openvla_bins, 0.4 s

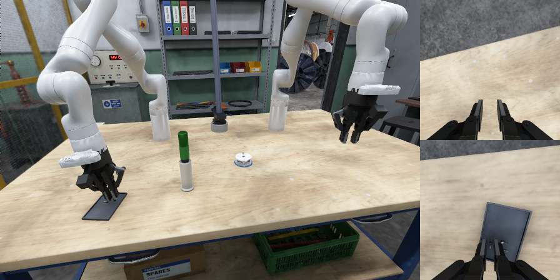R -299 156 587, 14 90 42, -98 18 -6, 11. L 439 -15 613, 3 92 40, -100 -1 9, 24. Camera 415, -2 -91 -40

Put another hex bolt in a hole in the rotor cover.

130 137 131 127 129 128 33 128 128 128 128 128 128 72
